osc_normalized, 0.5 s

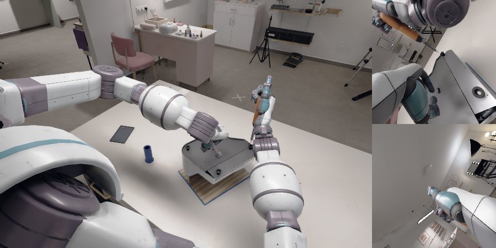R 774 -192 444, 26 92 30, 86 -36 36, 0, tips 84 117 98, 32 55 90, 7 56 86. L 616 -128 216, 9 37 -93, -97 23 0, 3, tips 24 -41 134, 27 -76 135, 8 -54 93. Base. Camera 16 -441 884, 63 46 -63, 58 -81 -1

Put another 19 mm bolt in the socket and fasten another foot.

[0.005, -0.009, -0.045, -0.012, 0.010, -0.008, 1.00, 0.000, 0.000, 0.000, 0.000, 0.000, 0.000, 0.000, 0.000, 0.000, 0.000, 0.000, 0.000, 0.000, 0.000, 0.000, 0.95, 0.000, 0.000, 0.000, 0.000, 0.000, 0.000, 0.000, 0.000, 0.000, 0.000, 0.000, 0.000]
